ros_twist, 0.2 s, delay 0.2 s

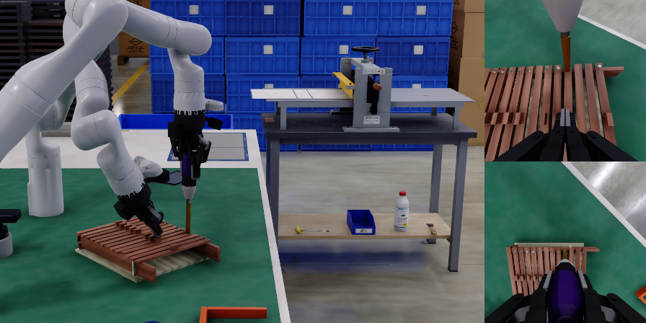R 493 6 217, 0 2 -100, 66 -75 -2, 34. L 411 -59 88, 34 40 -85, 66 -74 -9, 0. Camera 585 -1731 669, 2 97 -24, 100 -2 0

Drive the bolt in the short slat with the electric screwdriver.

right_twist: {linear: {x: 0.000, y: 0.000, z: 0.000}, angular: {x: 0.00, y: 0.00, z: 0.00}}
right_gripper: {position: 0.024}
left_twist: {linear: {x: 0.000, y: 0.000, z: 0.000}, angular: {x: 0.00, y: 0.00, z: 0.00}}
left_gripper: {position: 0.000}
